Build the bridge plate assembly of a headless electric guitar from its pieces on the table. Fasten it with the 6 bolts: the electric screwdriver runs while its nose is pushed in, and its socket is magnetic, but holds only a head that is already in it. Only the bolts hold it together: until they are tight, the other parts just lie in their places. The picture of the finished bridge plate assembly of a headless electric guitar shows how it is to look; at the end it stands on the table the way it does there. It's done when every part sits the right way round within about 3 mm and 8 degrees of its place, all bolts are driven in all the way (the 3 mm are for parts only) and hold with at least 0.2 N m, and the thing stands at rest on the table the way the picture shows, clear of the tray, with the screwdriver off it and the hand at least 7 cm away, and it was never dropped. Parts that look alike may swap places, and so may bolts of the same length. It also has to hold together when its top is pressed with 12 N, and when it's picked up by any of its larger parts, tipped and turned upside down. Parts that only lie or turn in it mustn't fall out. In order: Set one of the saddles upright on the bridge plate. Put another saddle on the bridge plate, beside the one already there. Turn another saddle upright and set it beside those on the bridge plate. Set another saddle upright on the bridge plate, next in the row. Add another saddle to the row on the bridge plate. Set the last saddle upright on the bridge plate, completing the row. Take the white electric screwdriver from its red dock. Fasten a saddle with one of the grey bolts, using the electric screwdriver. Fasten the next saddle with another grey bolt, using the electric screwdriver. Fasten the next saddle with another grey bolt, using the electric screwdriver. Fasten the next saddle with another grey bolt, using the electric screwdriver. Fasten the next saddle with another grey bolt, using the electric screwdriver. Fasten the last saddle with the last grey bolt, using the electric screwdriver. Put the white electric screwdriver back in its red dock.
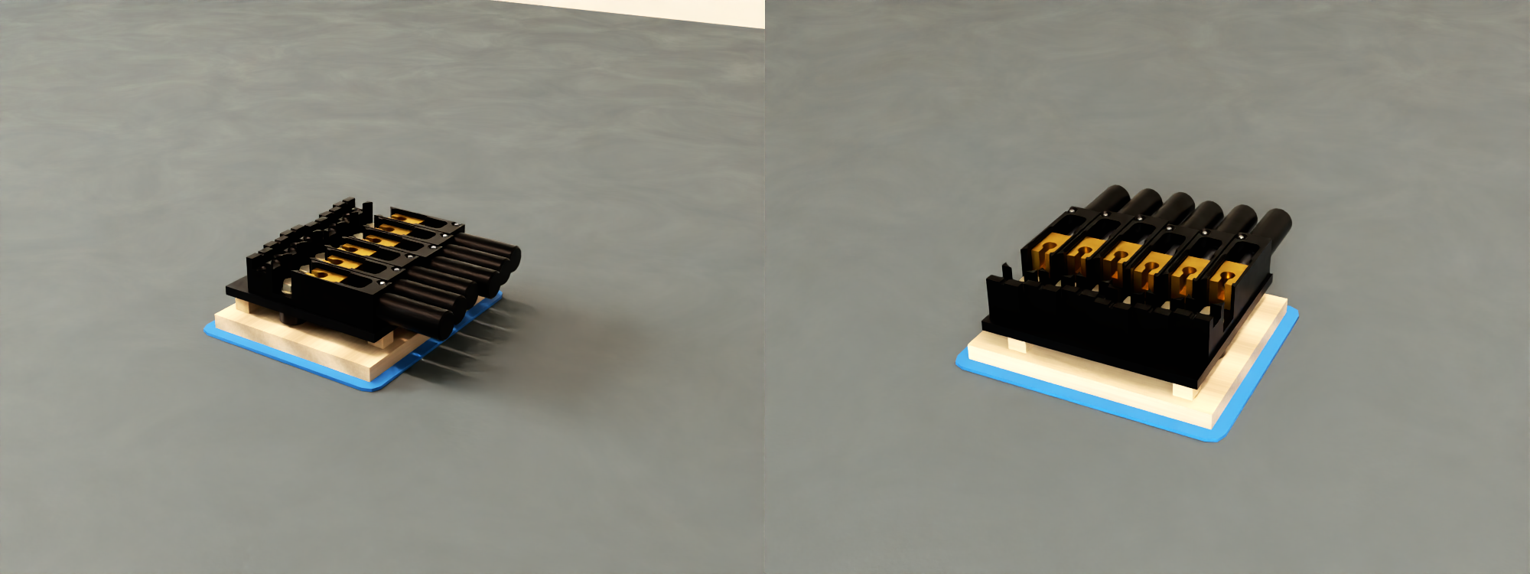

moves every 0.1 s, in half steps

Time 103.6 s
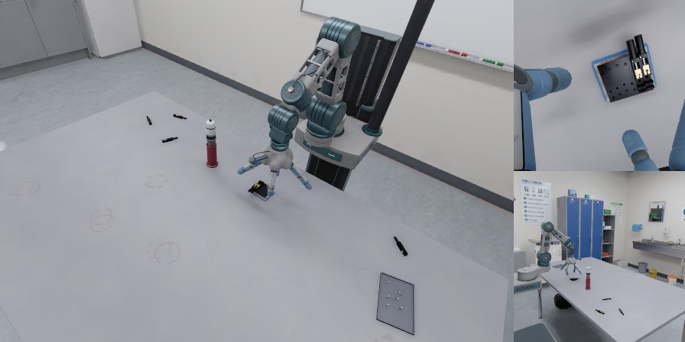C542 R530678431500600500518500598083t500449657i624500638m500551657r376500638e566566472

R571492473500430500500
R570492472500430500500
R570494472501430499500
R571494470501430499500
R571496470500432500500
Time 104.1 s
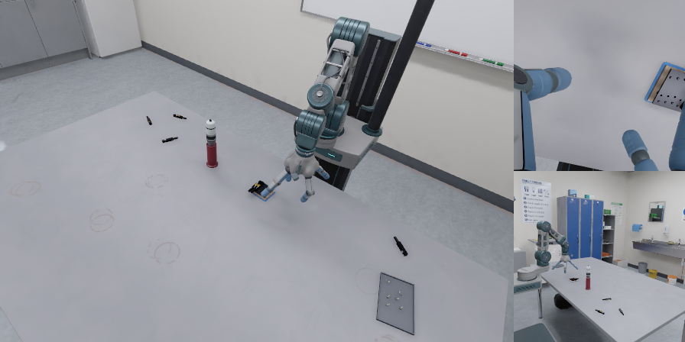C542 R547677425500600500459500591083t500449657i624500638m500551657r376500638e574566474

R571496470499432499500
R571496470499430499500
R571496470500430500500
R572496469500430500500
R572498469501432499500
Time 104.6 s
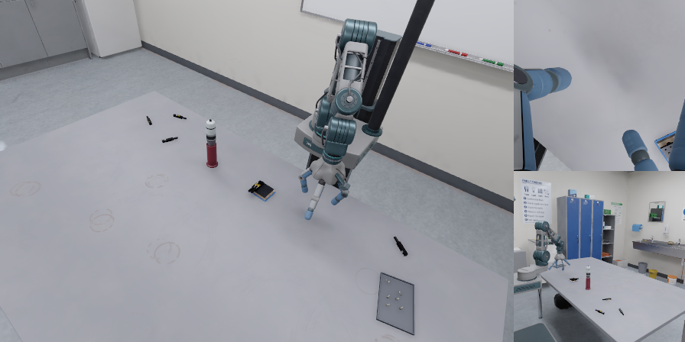C542 R567676417500600500412500547083t500449657i624500638m500551657r376500638e579566472

R572500472501432499500
R572502472499430499500
R571502470499430499500
R570502472500432500500
R571502470500430500500
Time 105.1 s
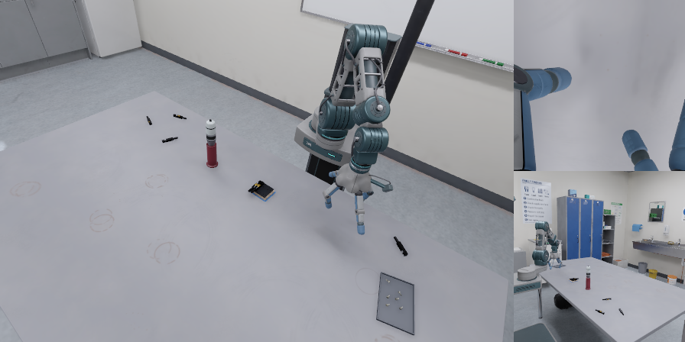C542 R586676409500600500401500484083t500449657i624500638m500551657r376500638e583566465

R571504470499430499500
R571508470500430497500
R572510472500432500500
R572510472500432500500
R572510472499430499500
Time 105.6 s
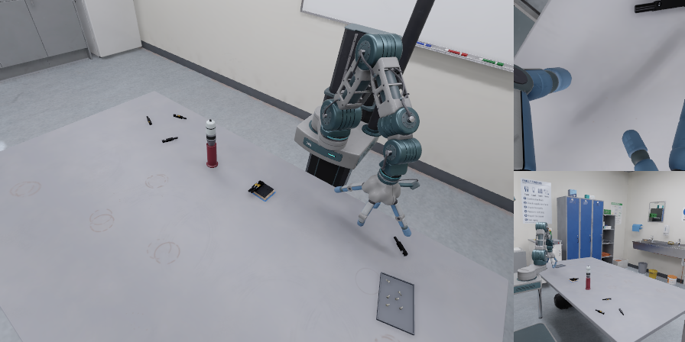C542 R607678400500600501437501422083t500449657i624500638m500551657r376500638e591569456

R570510472499430499500
R571510470500430500500
R572510469500430500500
R568512473499434499500
R563510476499438499500
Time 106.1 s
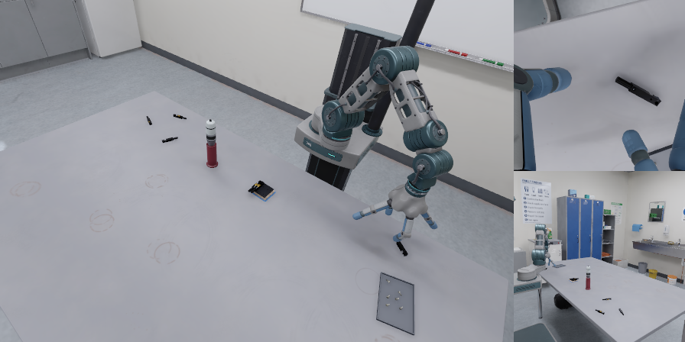C542 R626681393500600501496501400083t500449657i624500638m500551657r376500638e601574446

R550508481499452499500
R532506486499468499500
R515502492500482500500
hold
R501500501
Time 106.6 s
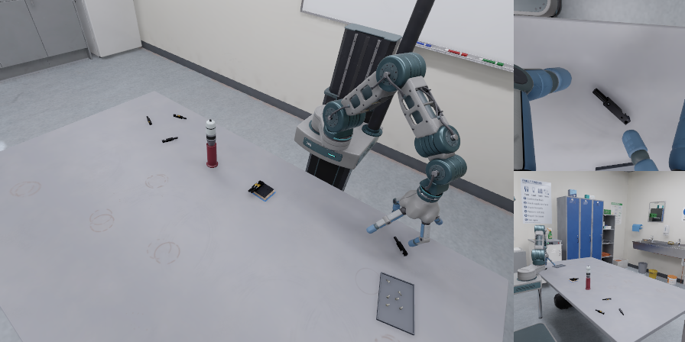C542 R632682390500600501518501402083t500449657i624500638m500551657r376500638e605577443

hold
hold
hold
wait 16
R499502501
R499512513
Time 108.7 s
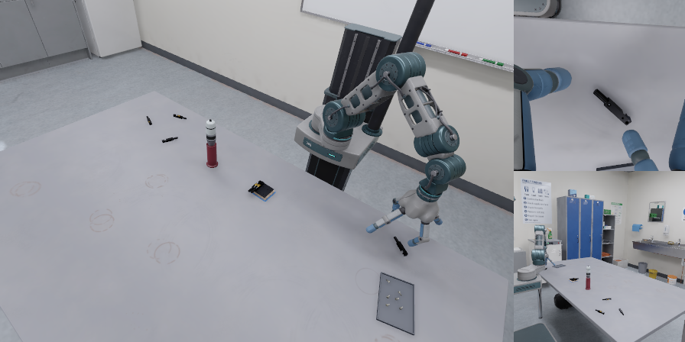C542 R632683391500600500518500402083t500449657i624500638m500551657r376500638e605577443

R497522524
R497532527500502500500
R497536521
R499530513
R500516506
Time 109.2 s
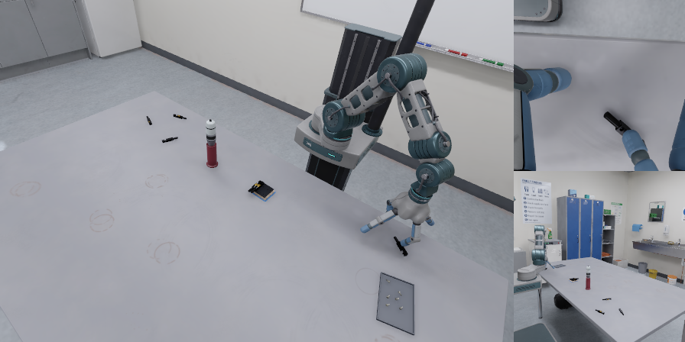C542 R632690396500600500517500401083t500449657i624500638m500551657r376500638e606577442

R504506501
R507506501
R511508502
R514508505
R516508506m500502501
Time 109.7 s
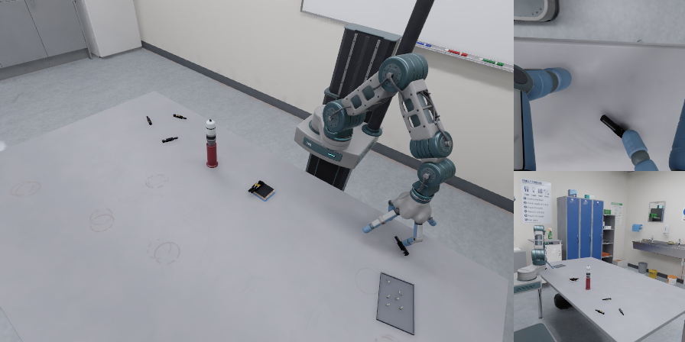C542 R634691396501600499517499401083t500449657i624500638m500551657r376500638e607577443

R516508504
R514502502
R511496502
R497492500m500499500
R483492498
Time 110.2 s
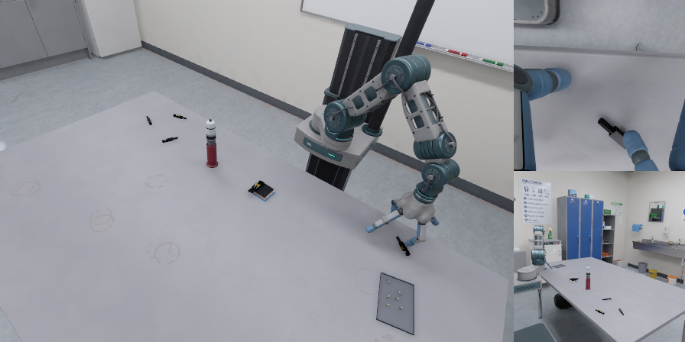C542 R636691397500600500517500401084t500449657i624500638m500552658r376500638e609578442

R483500498
R493506499
R503506500
R506506503500500500500
R510508504m500501500
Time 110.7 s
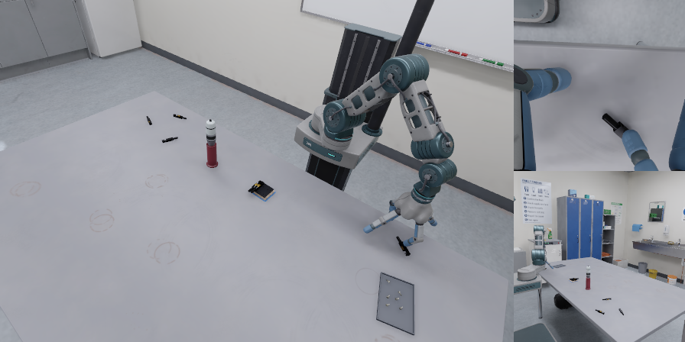C542 R635691396501600500517500401083t500449657i624500638m500551657r376500638e608578442

R514508505
R517510505
R516508504
R514502502
R514492502
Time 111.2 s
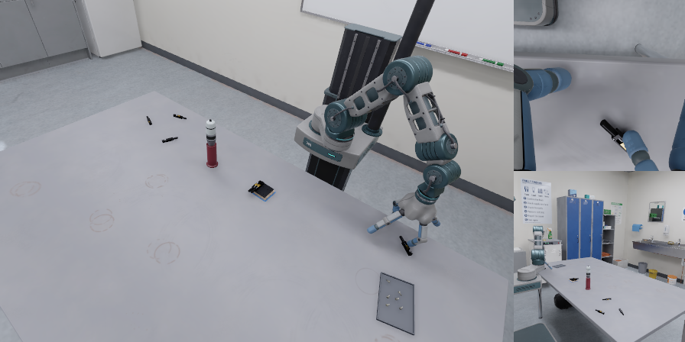C542 R639692397500600500517500401084t500449657i624500638m500552657r376500638e611578442

R508478497
R499468486
R491470465
R486480447
R486488444
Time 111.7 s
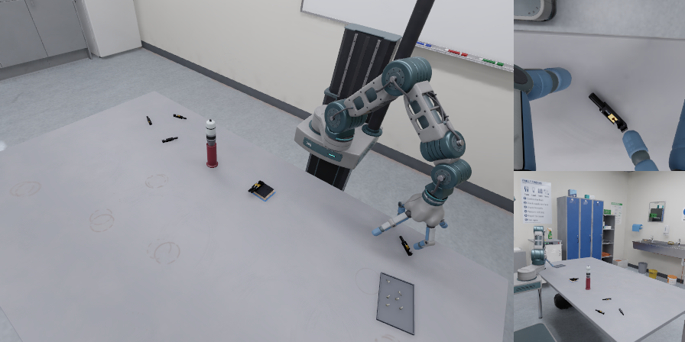C542 R638686389501600500517500401084t500449657i624500638m500552657r376500638e610579441

R490490452
R496494472
R498500490
R500500500
hold
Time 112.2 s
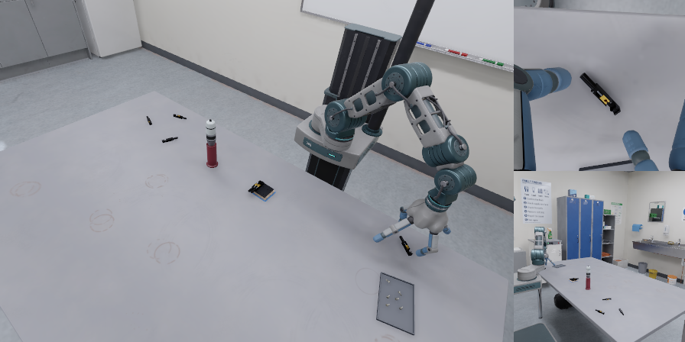C542 R637685384500600500517500401084t500449657i624500638m500552657r376500638e609581437

hold
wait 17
R500500500500498500500
R500500500500490500500
R500498500500480500500
R500496500500462500500
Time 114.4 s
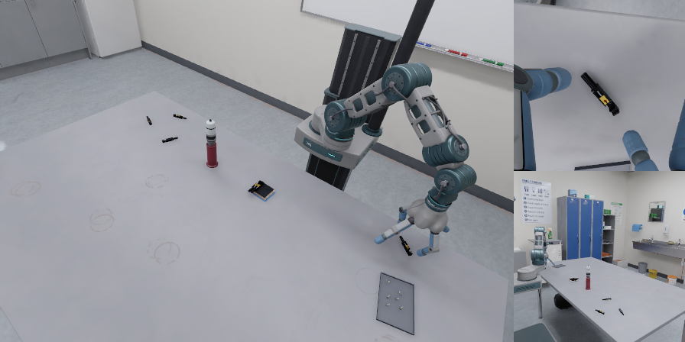C542 R637685384500600500524500403084t500449657i624500638m500552657r376500638e609581437

R500496500500444500500
R500496500500434500500
R500496500500430500500
R500496500500428500500
R500496500500428500500
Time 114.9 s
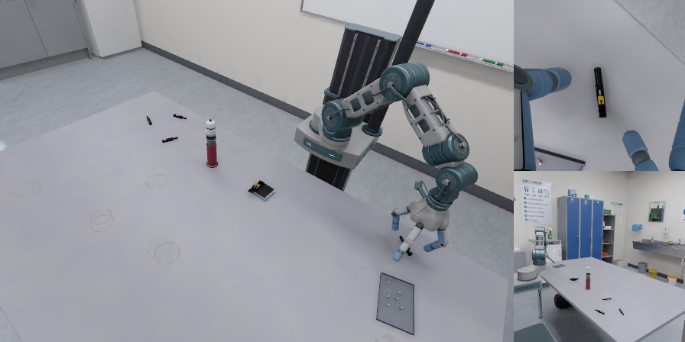C542 R637684384500600500575500434084t500449657i624500638m500552657r376500638e608581438

R500496500500428500500
R500496500500428500500
R500496500500428500500
R500498500500428500500
R500498500500428500500
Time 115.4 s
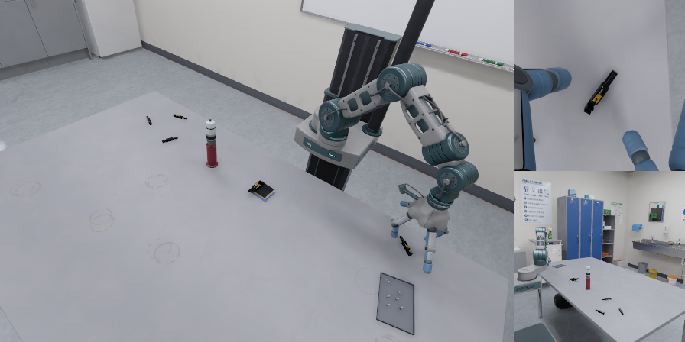C542 R637683384501600501600500496084t500449657i624500638m500552657r376500638e606582438

R500496500500428500500
R500496500500428500500
R500498500500426500500
R500500500500426500500
R500498500500428500500
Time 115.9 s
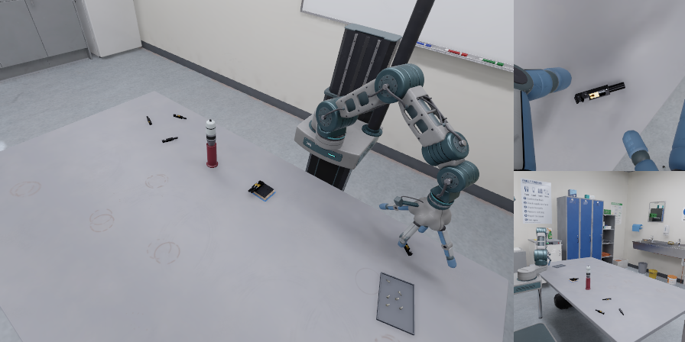C542 R637682383500600501584499555084t500449657i624500638m500552657r376500638e605583438

R501498501500428500500
R500500500500428500500
R500500500500428500500
R500500500500430500500
R500500500500434500500
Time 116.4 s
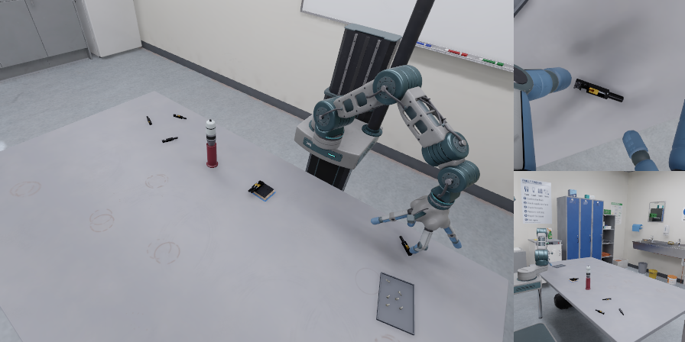C542 R637682383500600501531499595084t500449657i624500638m500552657r376500638e604584438

R500500500499440499500
R500498500499456499500
R499498501500474500500
hold
R500500500500498500500
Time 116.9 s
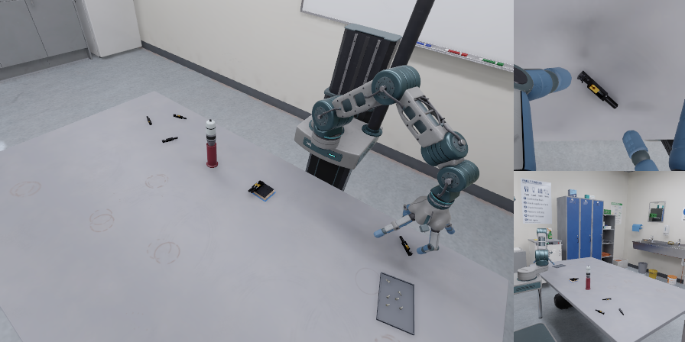C542 R637682384500600501490499599084t500449657i624500638m500552657r376500638e603584438

hold
R500500500
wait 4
R500508500
R500520500
R500532500499500501500
R500538500497500500500
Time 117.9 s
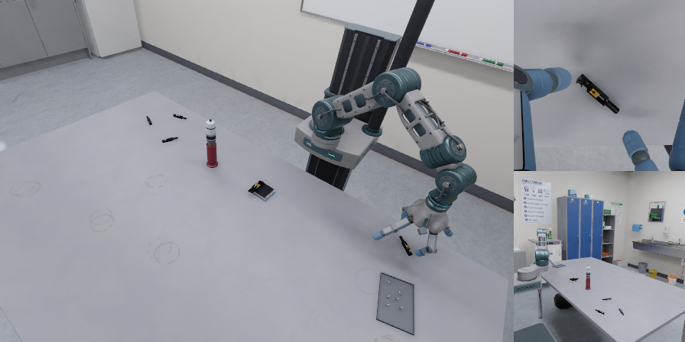C542 R637686383500600500490500599084t500449657i624500638m500552657r376500638e604586437

R500538500
R499530501
R500520500
R501512501
R500506500
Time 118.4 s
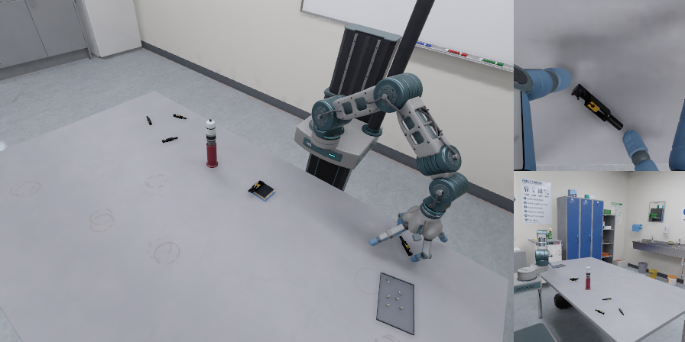C542 R637693383500600500490500599084t500449657i624500638m500552657r376500638e605588435

R500504500
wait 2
R500500500
hold
Rm500499500
hold
Rt500505500m500495500
Rt500512500m500488500
Rt500512500m500488500
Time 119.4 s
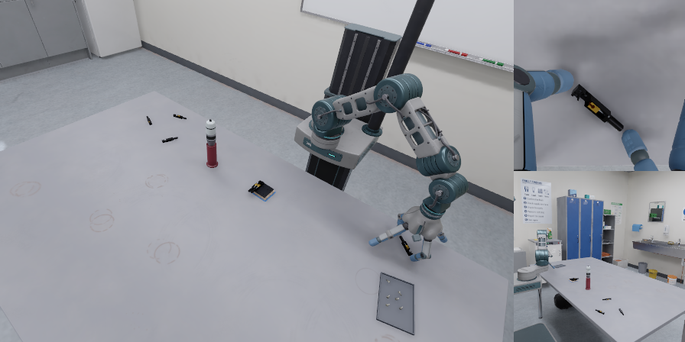C542 R637693384500600500490500599080t500451657i624500638m500550657r376500638e605588435

Rt500502500m500493500
Rt500501499i499500501m500497499r502500502
Ri497500503r505500504
Rt500504499i496500503m500496499r506500505
Rt500503500i496500503r505500504
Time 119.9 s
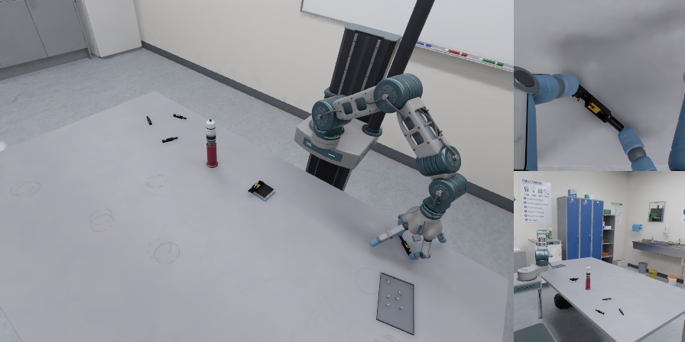C542 R637693383500600500490500599067t500458657i621500641m500544657r380500642e605589435

Ri497500503r505500504
Ri495500504
Ri495500504
Ri497500502
R500498500i498500501
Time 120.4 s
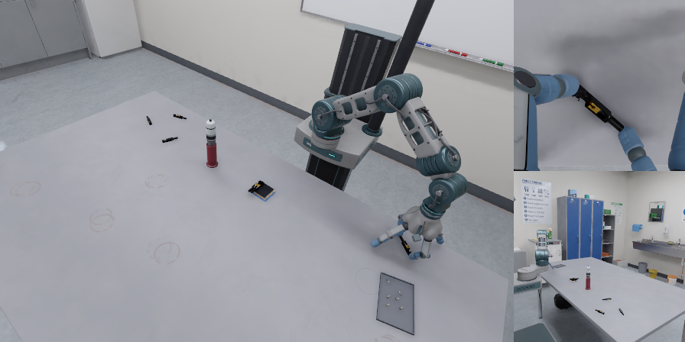C542 R637693383500600500490500599067t500458657i615500646m500544657r385500646e605588435

R500496500
R500494500
R500490500
R500488500503500500500
R500484500
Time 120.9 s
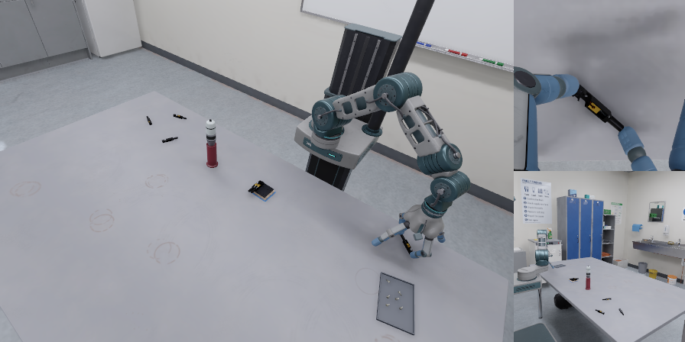C542 R637691383500600500490500599067t500458657i614500646m500544657r385500646e605588435

R500480500
R500476500
R499478501
R499486501
hold
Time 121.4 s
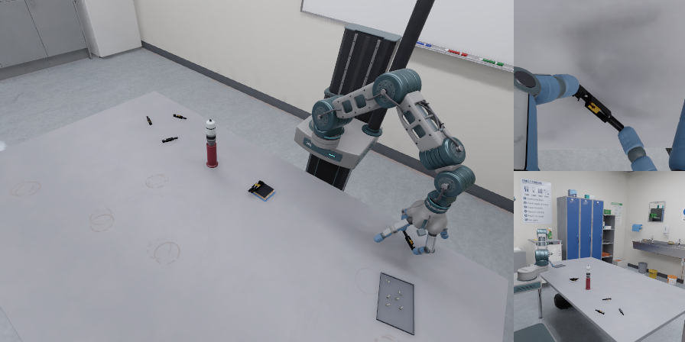C542 R637686384500600501490499599067t500458657i614500646m500544657r385500646e604586436

hold
R500500500
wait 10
R497498500500502500500
R489498503500510500500
R476498511500522500500
R453496522500544500500
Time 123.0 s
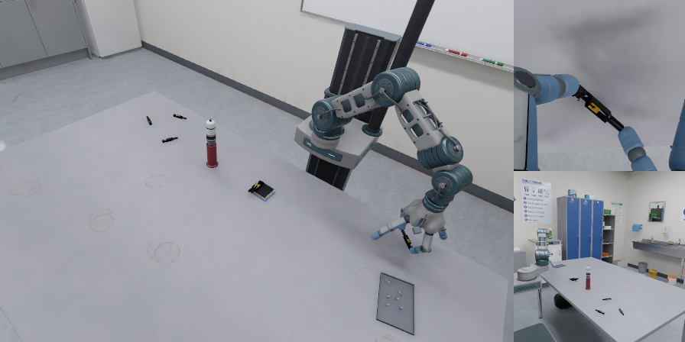C542 R635686385500600501498499600067t500458657i614500646m500544657r385500646e602585437

R433494531500564500500
R418492536500576500500
R412492539500582500500
R410492542500586500500
R408492543501586501500
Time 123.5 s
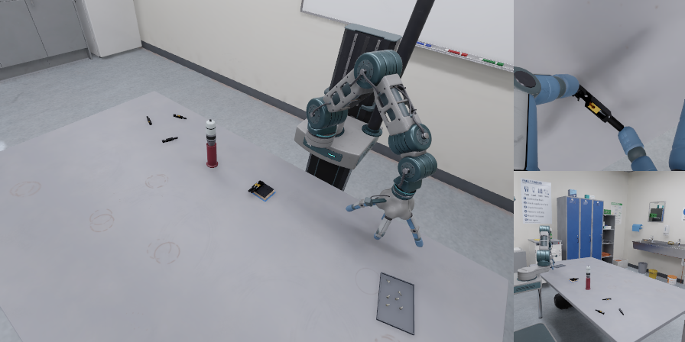C542 R614684394501600500563500577067t500458657i614500646m500544657r385500646e589576447

R408494541501586501500
R408496541501586501500
R407496539501586499500
R408496541501586499500
R408496541501586501500
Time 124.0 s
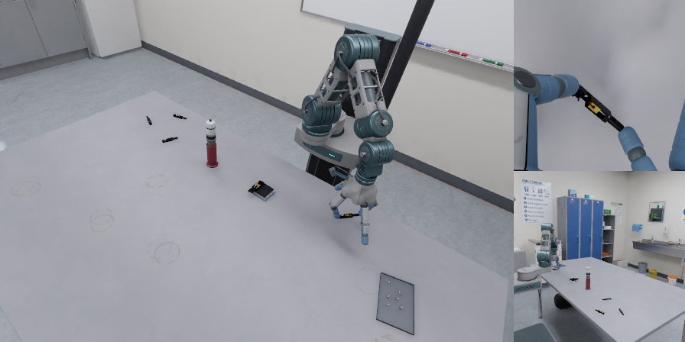C542 R589683405501600500600499507066t500458657i614500646m500544657r385500646e575570457

R410496542501586501500
R410496542503586500500
R407496542503584500500
R408496541501584501500
R408496541500586500500
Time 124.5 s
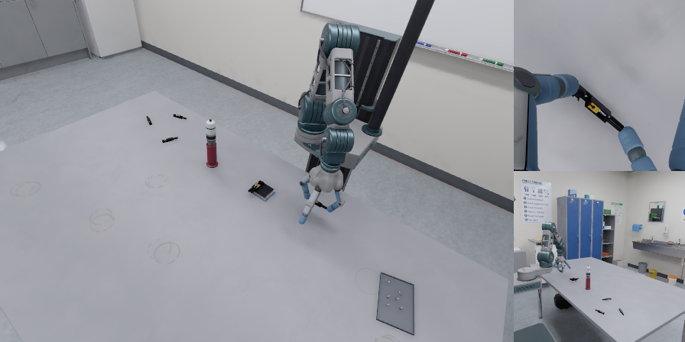C542 R565682416501600500575499433066t500458657i614500646m500544657r385500646e564567468

R410498539500586500500
R410500539501586501500
R410500539501586501500
R408500541500584500500
R408500541500584500500
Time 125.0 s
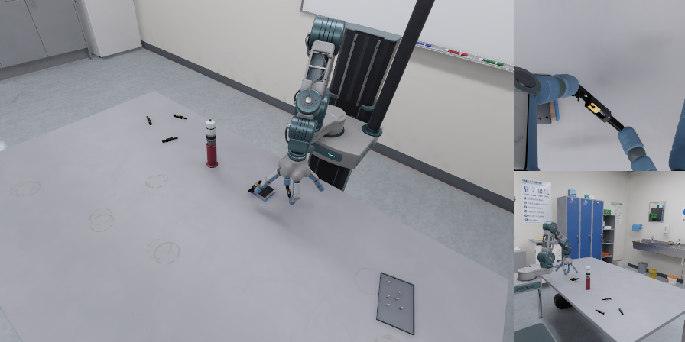C542 R540682427501600500503500400066t500458657i614500646m500544657r385500646e556567476

R410500539501584501500
R412502539501582501500
R421504536500576500500
R447510525499550501500
R476516511500522503500
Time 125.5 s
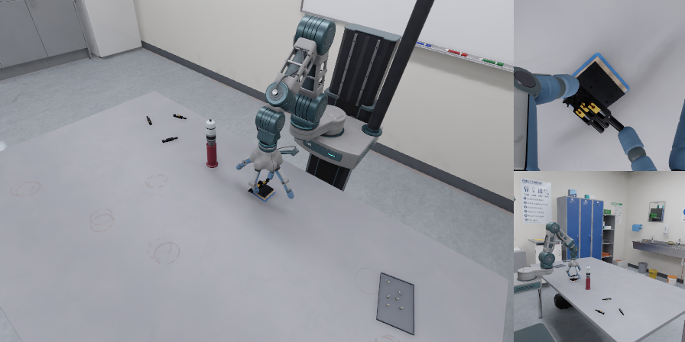C542 R519683436501600499439500421066t500458657i614500646m500544657r385500646e549567477

R494512503501508501500
hold
hold
hold
hold
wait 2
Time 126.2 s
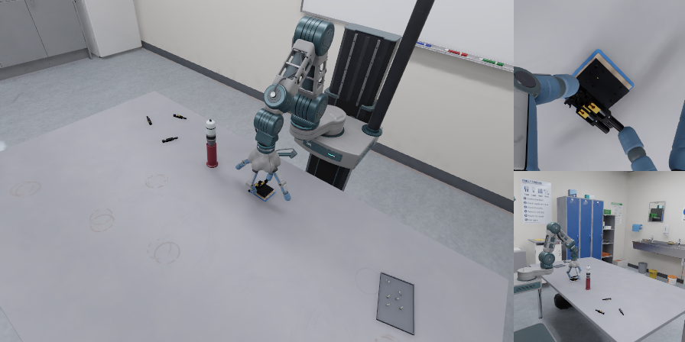C542 R518685436500600500436500423066t500458657i614500646m500544657r385500646e548568476

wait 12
R500504500
R497508500
R497512500
R497512500
R499512501
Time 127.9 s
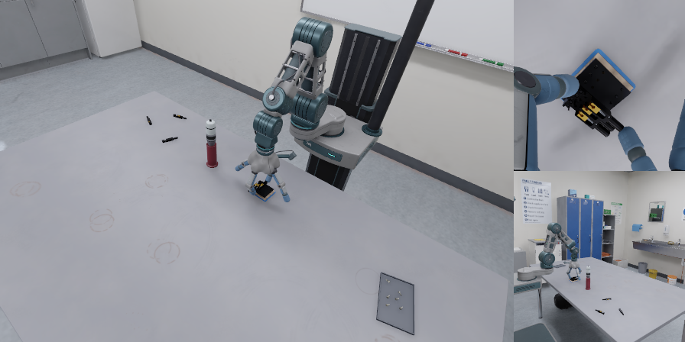C542 R518687436501600500436500423066t500458657i614500646m500544657r385500646e547568475

R497510503
R497508503
R499506501
R500504500
R499504499
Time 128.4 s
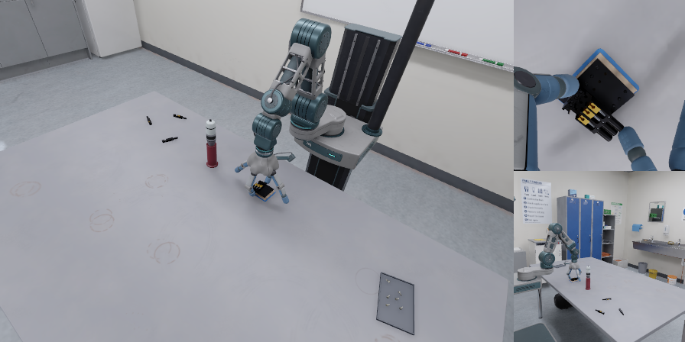C542 R517689437501600500436500423066t500458657i614500646m500544657r385500646e545569474

hold
R499502499
hold
R499502499
R500504500
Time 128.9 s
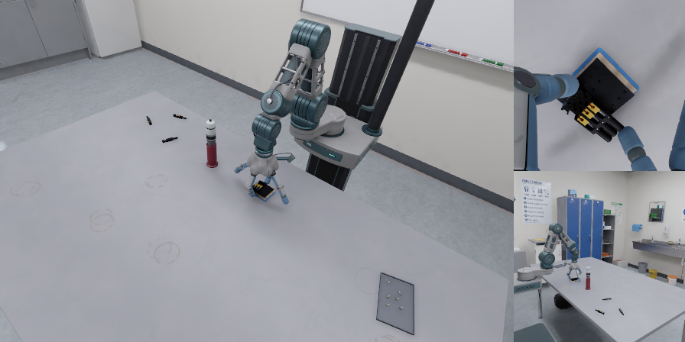C542 R517690436501600500436500423066t500458657i614500646m500544657r385500646e545569473

Rm500497500
hold
Rm500497500
hold
Rt500503499m500497499
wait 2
Rt500502500
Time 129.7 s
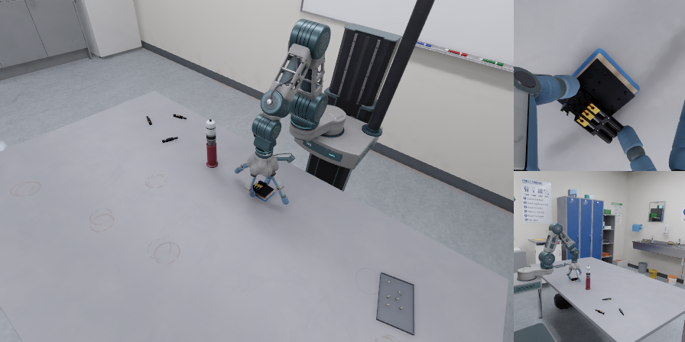C542 R517690436500600500436500423064t500459657i614500646m500542657r385500646e545569473

hold
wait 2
Rm500498500
Rt500501500m500499500
Rt500499500m500501500
Rt500496500m500503500
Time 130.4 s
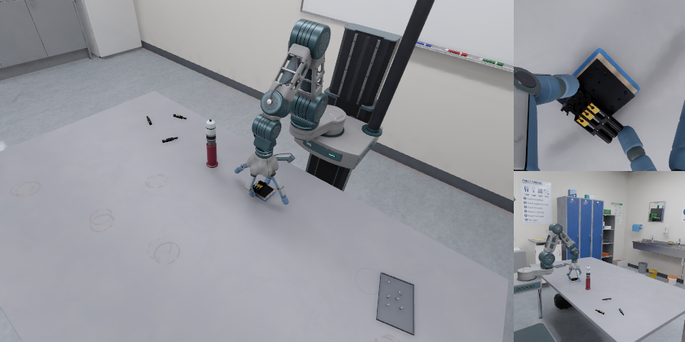C542 R517690436501600500436500423065t500459657i614500646m500543657r385500646e545569473

Rt500493500m500506500r499500500
Rt500491500i505500496m500508500r495500496
Ri507500494r493500495
Ri507500495r494500495
Rr495500496
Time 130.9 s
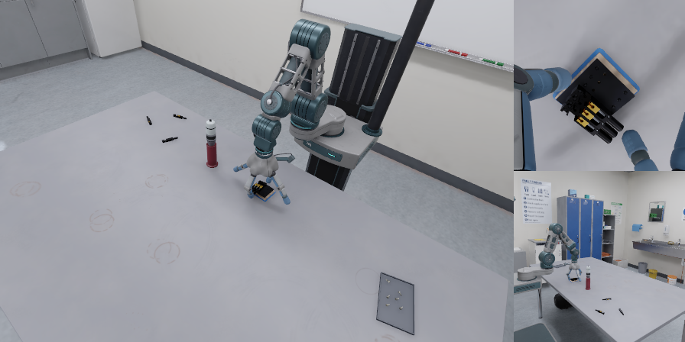C542 R517690436500600500436500423083t500449657i621500640m500551657r379500641e545569473

Ri503500497
R499496501i502500498r498500498
R499480501
R500462500
R500454500
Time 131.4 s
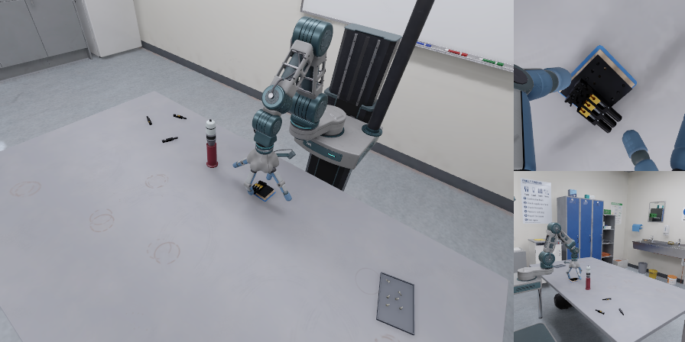C542 R517685437500600500436500423083t500449657i624500638m500551657r376500639e547568476

R501460501
R501478501
hold
hold
hold
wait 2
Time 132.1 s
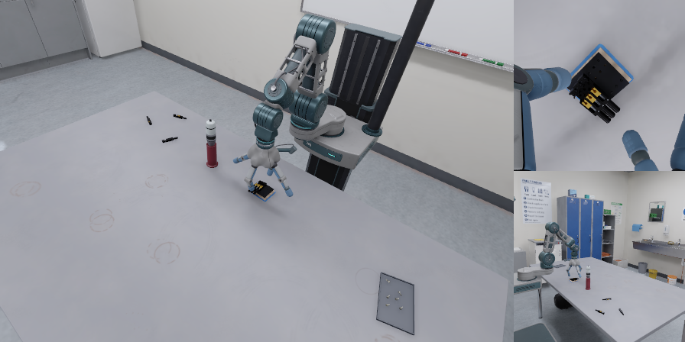C542 R517681437500600500436500423083t500449657i624500638m500551657r376500639e550567479

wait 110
R500498500
R500492500e495492506
R500476500e493478505
R500462500e497460500
R500452500e500450497
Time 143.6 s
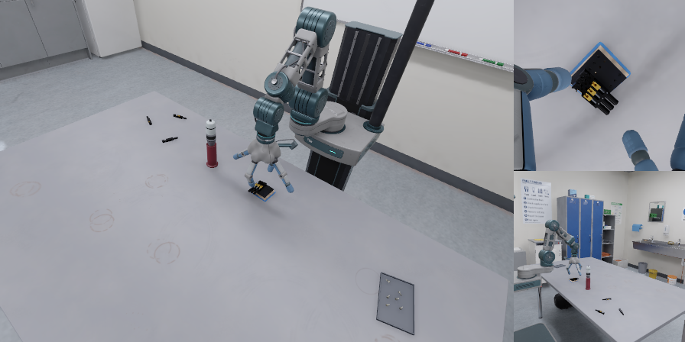C542 R517676437500600500436500423083t500449657i624500638m500551657r376500639e549563480

R500450500e499446499
R500454500e499450499
R500464500e497460497
R500482500
hold
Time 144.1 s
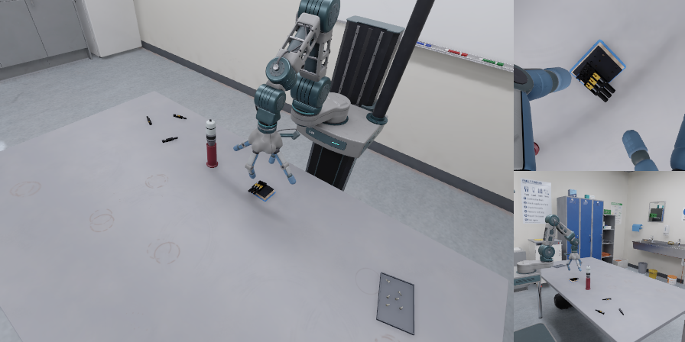C542 R517666437500600500436500423083t500449657i624500638m500551657r376500639e549552480

hold
hold
hold
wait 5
R499500501 B495500497
R492500506499502499500 B483500488
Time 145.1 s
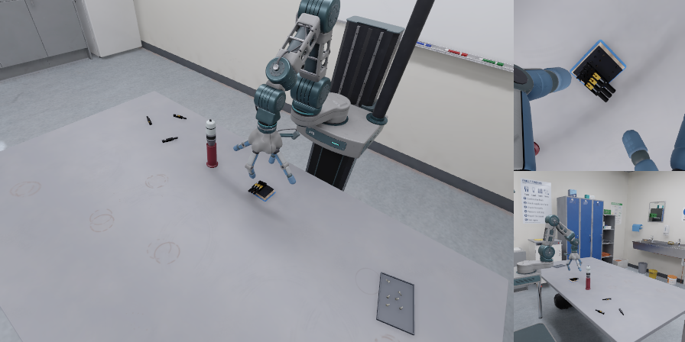C542 R517666437500600500436500423083t500449657i624500638m500551657r376500639e549552481

R484498518499506499500 B468501476
R477496528499508501500 B456501467
R476498529499508501500 B450502463
R484500520 B449502463
R492500509500502500500 B454502467
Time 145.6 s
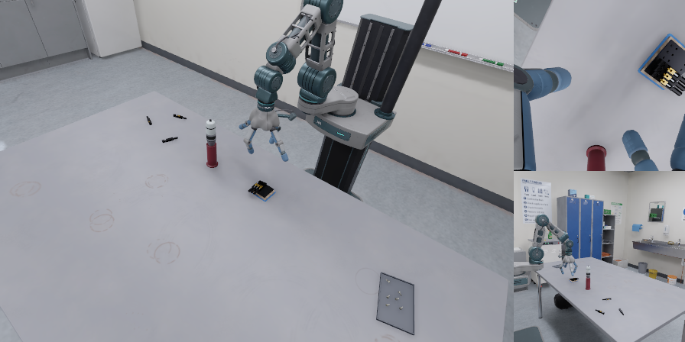C542 R518666472500600499424500436083t500449657i624500638m500551657r376500639e557552508

R504500496 B464501476
R512500481500496500500 B478500486
R519502471501492499500 B493500495
R516502471501492499500 B502500492
R504502487 B507500482
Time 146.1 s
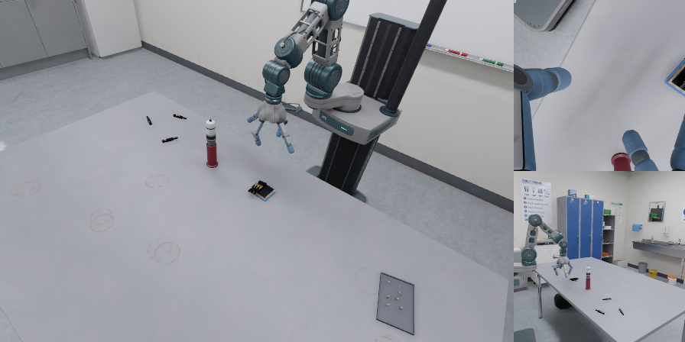C542 R524666480501600499422500437083t500449657i624500638m500551657r376500639e564552516

R491498513500504500500 B511500470
R481500529500508500500 B514500460
R479502532500510500500 B517499451
R482500532500510500500 B520499443
R484500529500508500500 B522499438
